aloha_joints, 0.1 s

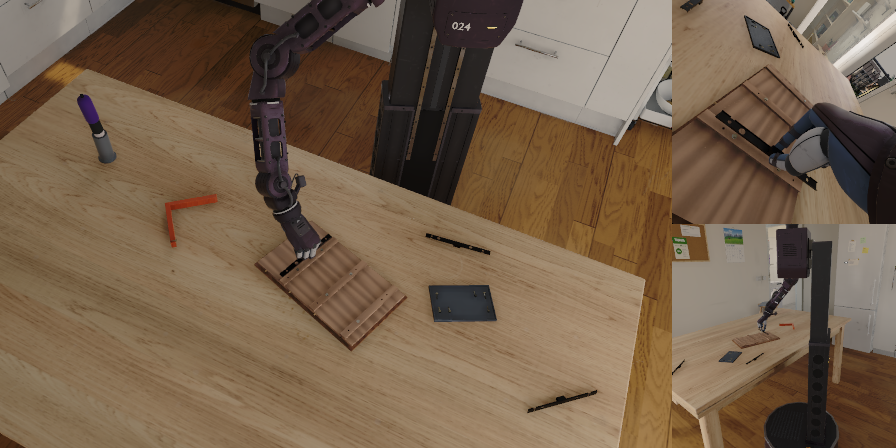R joints 16 55 -63 65 -48 23 87, 355 -326 64, -1 -1 -100, 69 72 -2, 0, tips 13 28 105, 14 45 106, 5 37 58, -8 35 52, -18 34 47. Torso joints 885. Base. Camera 1164 -323 1208, -62 5 -79, 0 100 6
[0.273, 0.965, -1.098, 1.129, -0.837, 0.402, 1.512, 0.00, 0.013, 0.028, 0.105, 0.014, 0.045, 0.106, 0.005, 0.037, 0.058, -0.008, 0.035, 0.052, -0.018, 0.034, 0.047, 0.885, 0.000, 0.000, 0.000]

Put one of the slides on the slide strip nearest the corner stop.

[0.247, 0.885, -1.031, 1.006, -0.803, 0.447, 1.402, 0.00, 0.013, 0.033, 0.104, 0.014, 0.041, 0.105, 0.005, 0.037, 0.058, -0.008, 0.035, 0.052, -0.018, 0.034, 0.047, 0.885, 0.000, 0.000, 0.000]
